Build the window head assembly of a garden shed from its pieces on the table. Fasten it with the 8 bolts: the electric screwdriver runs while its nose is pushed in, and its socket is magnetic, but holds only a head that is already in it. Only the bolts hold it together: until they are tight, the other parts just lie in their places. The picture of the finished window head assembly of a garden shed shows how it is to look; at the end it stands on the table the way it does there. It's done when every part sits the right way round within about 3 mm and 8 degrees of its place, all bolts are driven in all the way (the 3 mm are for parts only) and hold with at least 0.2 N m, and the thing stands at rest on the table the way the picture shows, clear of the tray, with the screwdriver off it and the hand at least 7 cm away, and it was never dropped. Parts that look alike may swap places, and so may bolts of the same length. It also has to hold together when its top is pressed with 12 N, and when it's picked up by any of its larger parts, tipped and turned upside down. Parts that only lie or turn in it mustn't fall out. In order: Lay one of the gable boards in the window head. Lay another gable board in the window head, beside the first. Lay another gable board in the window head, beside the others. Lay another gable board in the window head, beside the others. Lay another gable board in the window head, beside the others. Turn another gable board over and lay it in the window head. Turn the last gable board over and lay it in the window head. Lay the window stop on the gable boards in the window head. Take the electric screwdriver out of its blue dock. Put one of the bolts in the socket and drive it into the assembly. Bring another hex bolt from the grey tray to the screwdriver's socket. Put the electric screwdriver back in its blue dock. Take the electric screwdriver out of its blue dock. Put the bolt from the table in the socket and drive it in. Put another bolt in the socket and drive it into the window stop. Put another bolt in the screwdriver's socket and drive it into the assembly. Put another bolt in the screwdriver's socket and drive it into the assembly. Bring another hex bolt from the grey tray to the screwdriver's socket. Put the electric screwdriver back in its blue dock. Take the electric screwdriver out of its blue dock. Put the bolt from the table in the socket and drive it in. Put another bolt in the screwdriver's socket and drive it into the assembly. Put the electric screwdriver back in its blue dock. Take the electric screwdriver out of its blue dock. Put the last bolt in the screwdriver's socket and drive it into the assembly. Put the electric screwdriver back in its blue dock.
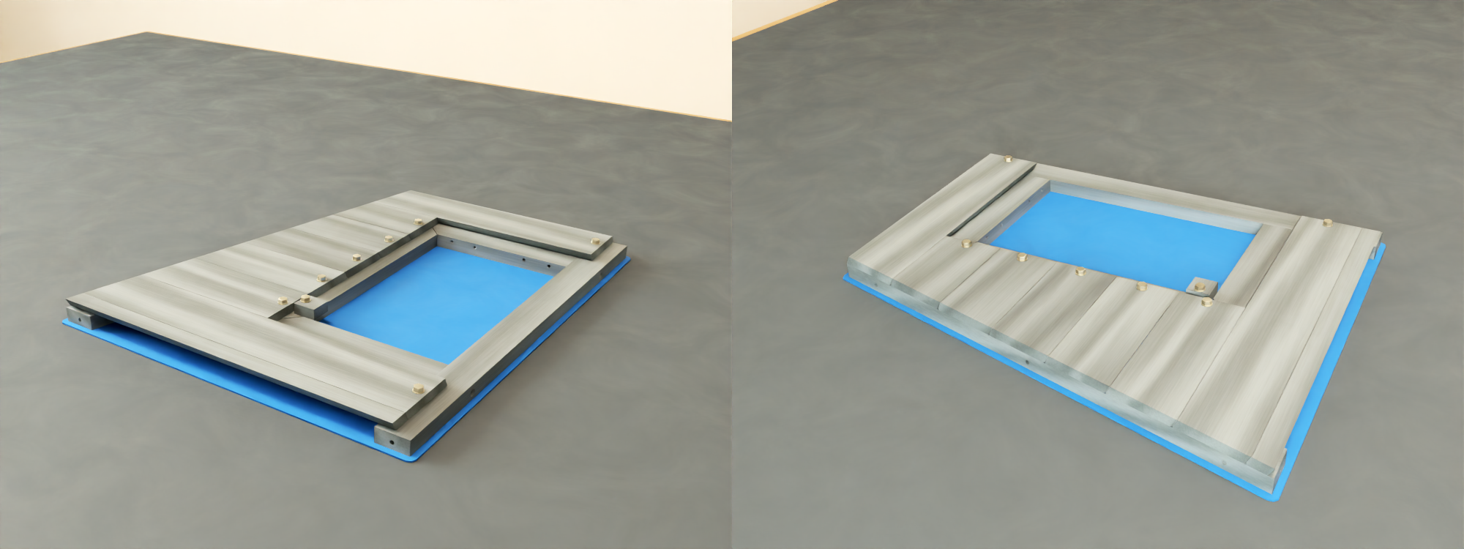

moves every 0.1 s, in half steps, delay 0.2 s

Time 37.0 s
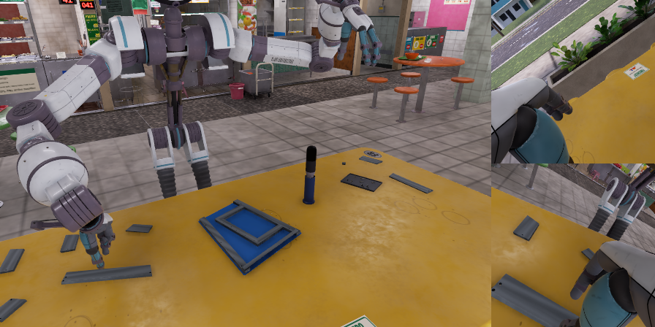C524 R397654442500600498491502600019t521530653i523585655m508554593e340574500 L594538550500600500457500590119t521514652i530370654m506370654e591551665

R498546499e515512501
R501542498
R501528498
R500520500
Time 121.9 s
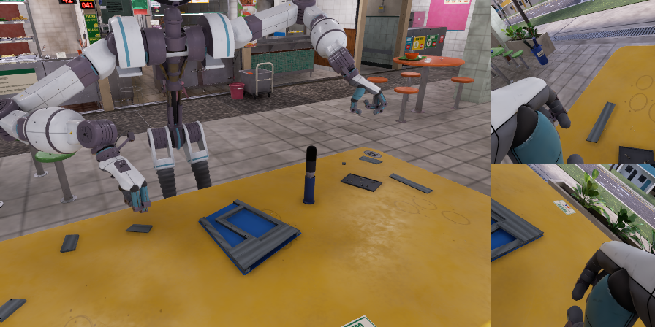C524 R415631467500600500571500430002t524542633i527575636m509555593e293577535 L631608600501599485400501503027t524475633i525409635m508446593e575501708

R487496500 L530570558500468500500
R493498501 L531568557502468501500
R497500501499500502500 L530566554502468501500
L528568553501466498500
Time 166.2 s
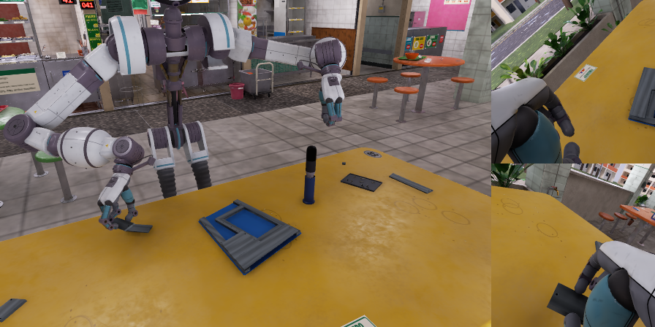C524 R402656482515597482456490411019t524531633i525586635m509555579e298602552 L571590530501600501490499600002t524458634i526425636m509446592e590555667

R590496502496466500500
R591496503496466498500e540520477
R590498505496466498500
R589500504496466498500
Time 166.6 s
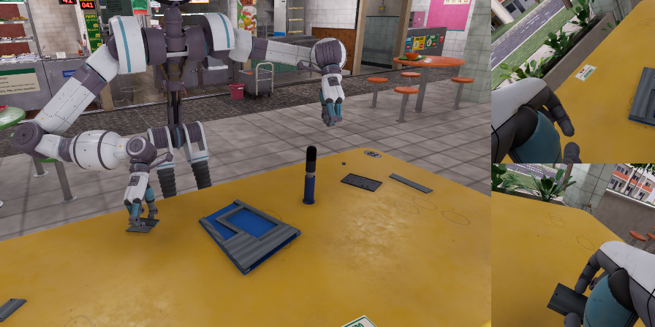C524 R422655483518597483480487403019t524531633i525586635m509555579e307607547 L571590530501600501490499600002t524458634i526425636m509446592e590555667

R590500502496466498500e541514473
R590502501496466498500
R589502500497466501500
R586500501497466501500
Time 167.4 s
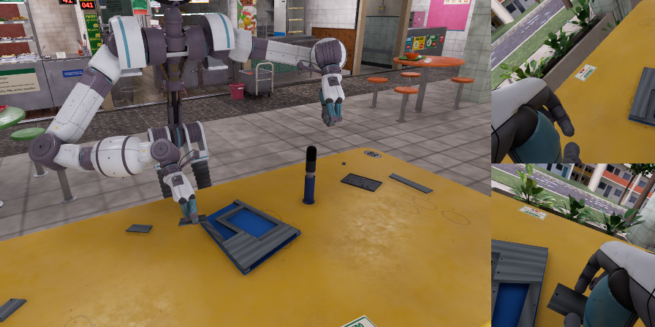C524 R463655484524597489534481408019t524531633i525586635m509555579e326612534 L572590530501600501490499600002t524458634i526425636m509446592e590555667

R562516500498462499500
R556516498498464499500e524480463
R549522499496466498500
R544532501498468499500
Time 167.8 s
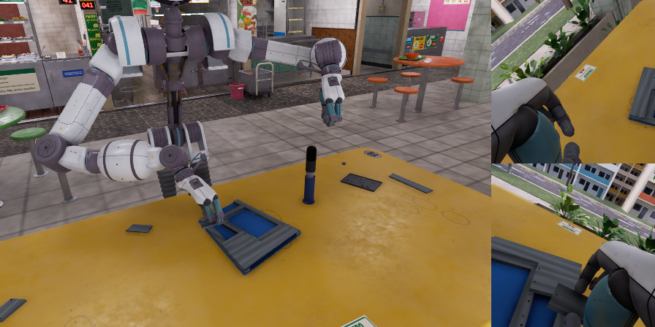C524 R476658485525596493556479420019t524531633i525586635m509555579e333610527 L572590530501600501490499600002t524458634i526425636m509446592e590555667

R530538501500478500500
R512536499
R500530500501498498500
R497518501
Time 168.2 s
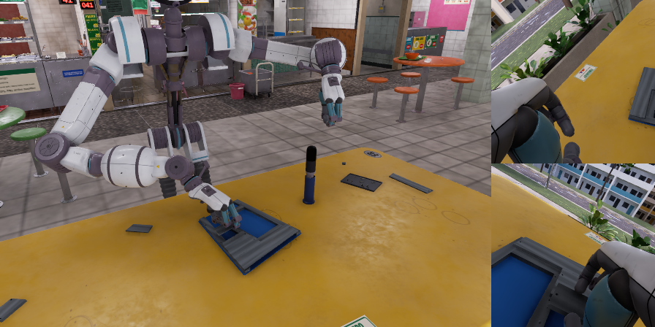C524 R484664485526597496570478432019t524531633i525586635m509555579e338609524 L572590530501600501490499600002t524458634i526425636m509446592e590555667

hold
hold
hold
R500502500
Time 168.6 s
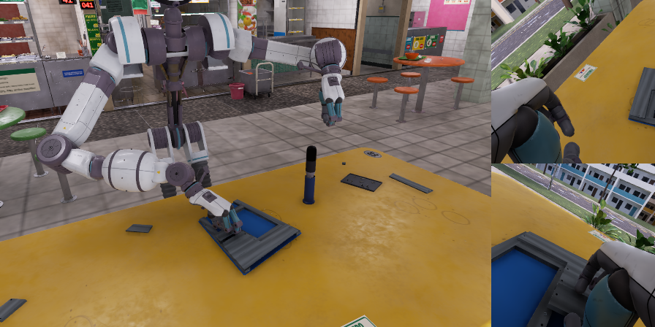C524 R484667485527596496570478432019t524531633i525586635m509555579e337609525 L571590530501600501490499600002t524458634i526425636m509446592e590555667

hold
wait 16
R500502500
R502506501501502498500
R503508499502502496500
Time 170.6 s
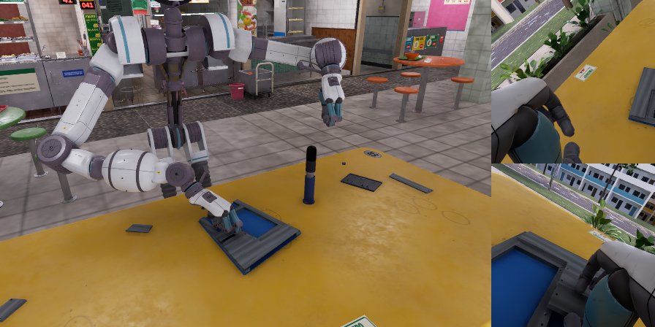C524 R484668485527596496570478432019t524531633i525586635m509555579e337610525 L571590530501600501490499600002t524458634i526425636m509446592e590555667

R503508499
hold
hold
hold
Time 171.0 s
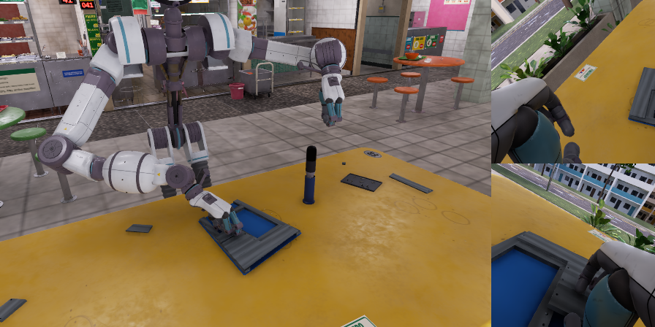C524 R484669485528596497569477431019t524531633i525586635m509555579e338611526 L571590530501600501490499600002t524458634i526425636m509446592e590555667

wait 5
Rt500502499i501497499
Rt500499500i500501500
hold
Rt500499500
Rt500498500i500501500
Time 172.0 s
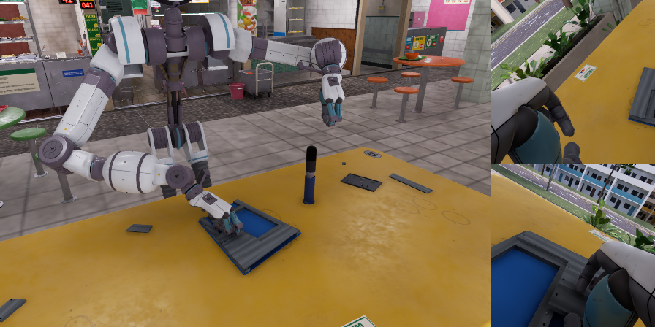C524 R484669485528596497569477431020t524531633i525587635m509555579e338611526 L571590530501600501490499600002t524458634i526425636m509446592e590555667

Rt500497500i500503500
Rt500494502i499505500
Rt500494501
Rt500494500
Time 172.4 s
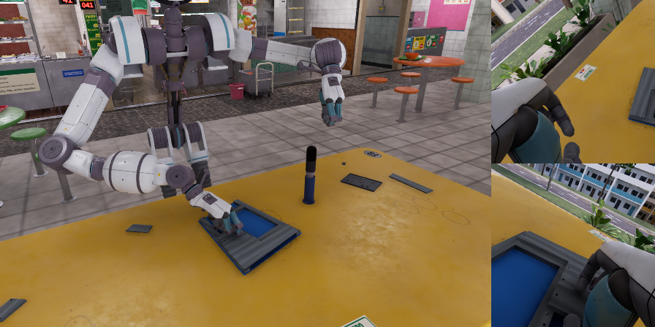C524 R484669485528596497569477431026t525527634i525591636m509555579e338611526 L572590530501600501490499600002t524458634i526425636m509446592e590555667

Rt499496499
R500498500504500506500
R501492498510500516500
R504486495513502524500t499500500e535466454
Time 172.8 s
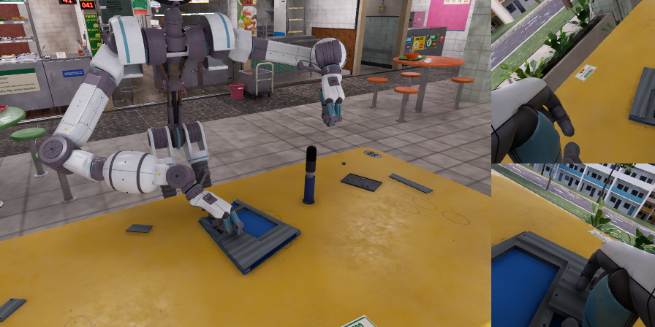C524 R484669485525597499570481431030t525523633i524592636m509555579e338610525 L571590530501600501490499600002t524458634i526425636m509446592e590555667

R506488496515502525500m500499512
R504492495511500519500t500505500i501496500m500499514
R503498495506500510500t500505500
R501498494
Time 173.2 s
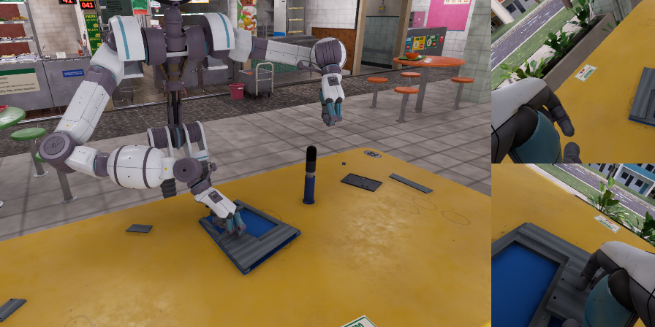C524 R484667485510599507571498429027t524525633i525590636m509554590e345605517 L572591530501600501490499600002t524458634i526425636m509446592e590555667

Rt500503500i500497500
Rt500501499i500497499
Rt501505498i501493497m500500497
Rt501512496i502487495m500499496
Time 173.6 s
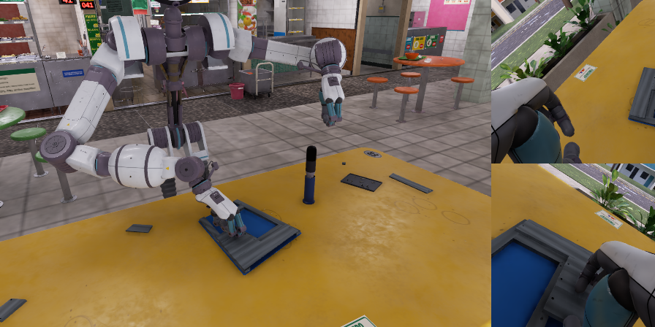C524 R484667484510599508570499429021t524529633i525586635m509554593e346604516 L571590530501600501490499600002t524458634i526425636m509446592e590555667

Rt501519494i503482493
Rt501517495i502485494m500500496
Rt501512497i502490497m500500496
Ri501495500m500500496
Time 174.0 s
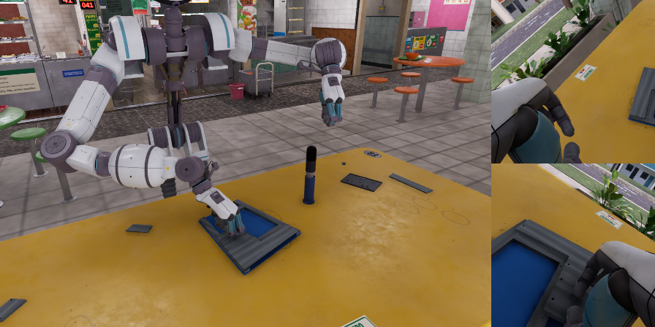C524 R484667484510599508570499429000t525546628i528569628m509554588e346604516 L572590530501600501490499600002t524458634i526425636m509446592e590555667

Rt500502501i500498502m500500496
Rt500504500i500496501m500500496
Rt499492505i498509506m500501508
R500506500m500499509
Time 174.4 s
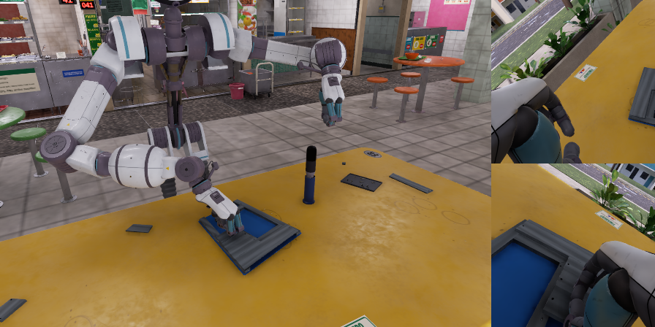C524 R484667484510599508570499429000t525550629i528566630m509554583e346604516 L572590530501600501490499600002t524458634i526425636m509446592e590555667

R500508500t499493504m500498506
Rm500501503
hold
hold
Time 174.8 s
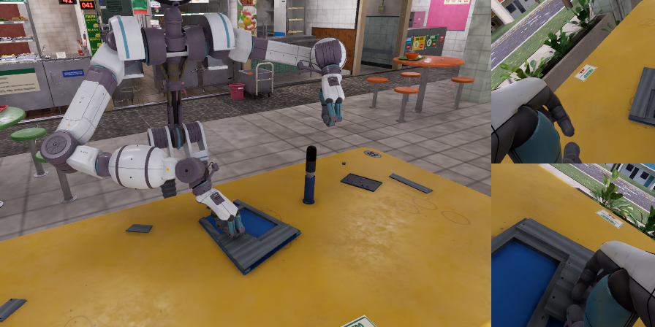C524 R484668484510599508570499429001t525542633i527575635m509553591e346605517 L571590530501600501490499600002t524458634i526425636m509446592e590555667

hold
hold
R502504501
R502510501
R502514501
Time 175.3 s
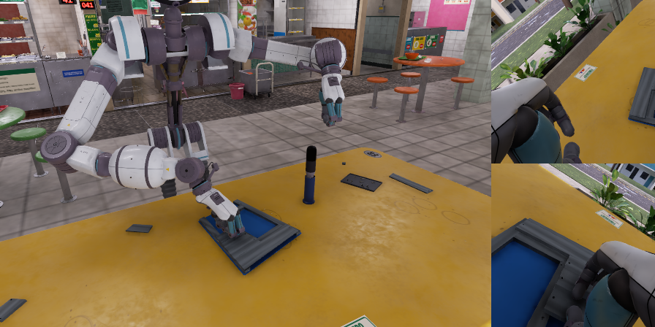C524 R485668484510599508570499429003t524542634i527575635m509555593e347605517 L571590530501600501490499600002t524458634i526425636m509446592e590555667

R502514501
hold
R500512500
R498510499t500499501i499500502
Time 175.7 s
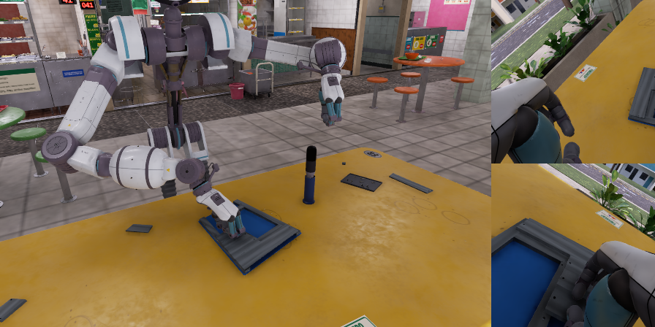C524 R485669484510599507570498429002t524542633i527575634m509555593e347605517 L571590531501600501490500600002t524458634i526425636m509446592e590555667

R496508500
R498508499
R504506497
R504506500i499501501
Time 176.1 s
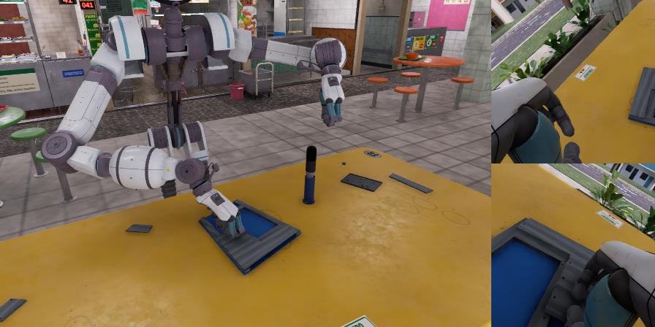C524 R485669484510599507570498429002t524542633i527574635m509555593e347605517 L572590530501600501490499600002t524458634i526425636m509446592e590555667

R503506504i499502501 L501500498
R500506504
R497508501i499502501
Rt500499501i499502501
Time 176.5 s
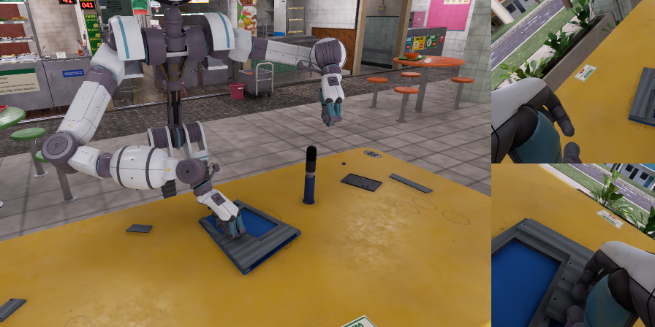C524 R485669484510599508570498429002t524542633i527574635m509555593e347605517 L571590530501600501490499600002t524458634i526425636m509446592e590555667

hold
Rt500500501
hold
Ri500500499
Re510574567
R498504499
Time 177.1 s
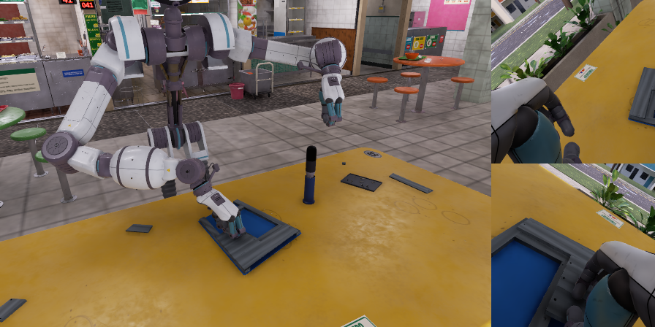C524 R485669484510599508570498429003t524542633i526576636m509555593e347605517 L571590530501600501490499600002t524458634i526425636m509446592e590555667

R496500500t500500499i500499500
R498486490t500499500
R497474479
R492466465
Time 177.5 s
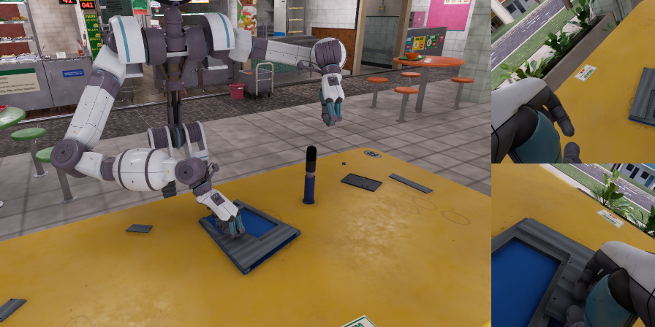C524 R485668484510599508571499429002t524542633i527575635m509555593e348614525 L571590530501600500490500600002t524458634i526425636m509446592e590555667

R486464454
R485468451
R487474463
R492486479
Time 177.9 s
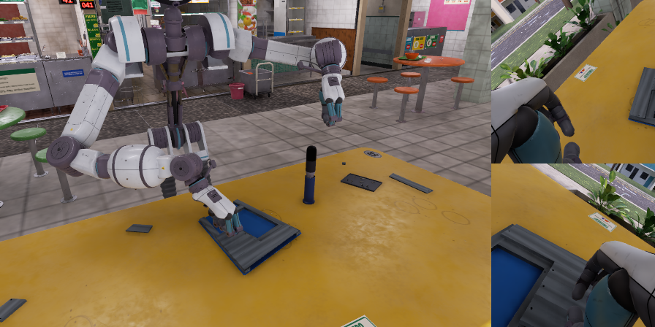C524 R482660474510599507571499429003t524542633i527575635m509555593e347609521 L571590530501600501490499600002t524458634i526425636m509446592e590555667

hold
hold
hold
hold
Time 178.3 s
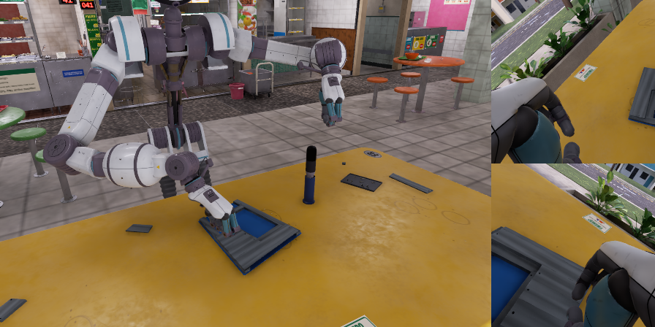C524 R481658472510599508570499429003t524542633i527575635m509555593e347608520 L572590530501600501490499600002t524458634i526425636m509446592e590555667

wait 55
R500498500t500498500i500503500
R500494500t500494500i499506500
R498486499t500491500i499509500
R496470500500502500500t500489500i498510500
R487458505501508498500t500489500i499511500
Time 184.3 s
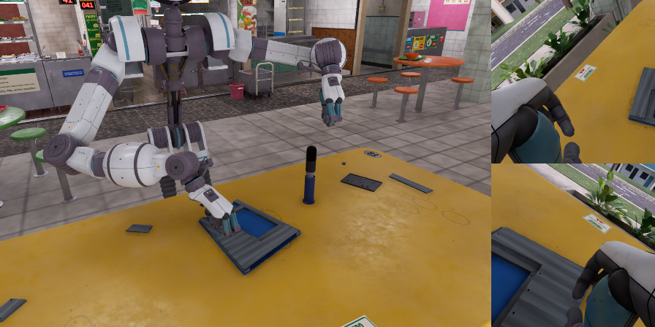C524 R481657472510599508570499429011t524537633i526580635m509555593e347607519 L571590530501600501490499600002t524458634i526425636m509446592e590555667

R463456513501520498500
R440462525500530500500e448496517
R422472530500532500500
R411484533500532500500
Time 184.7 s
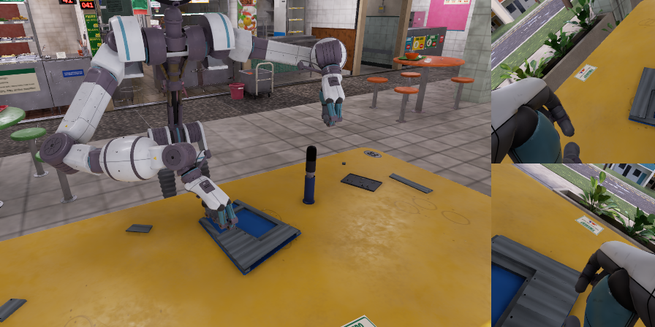C524 R474648475512599506560498420026t524526633i525591635m509555593e340606521 L572591530500600501491499600002t524458634i526425636m509446592e590555667

R406492535501530498500
R404496534500528500500
R404500534502528501500
R403502536502528501500e421476540
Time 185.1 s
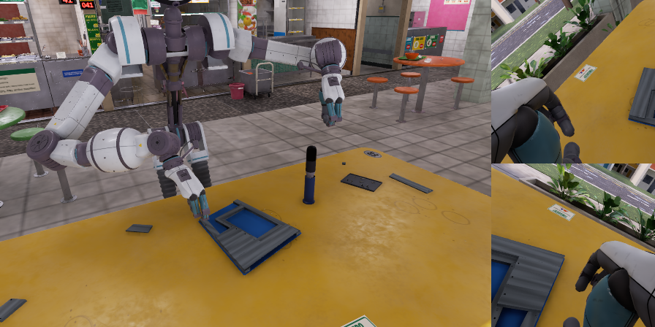C524 R457645481514599504543497410027t524526633i525591635m509555593e323605530 L571590530501600500490500600002t524458634i526425636m509446592e590555667

R403504536502528501500
R404508534502528501500
R404514534500528500500
R406518535500530500500
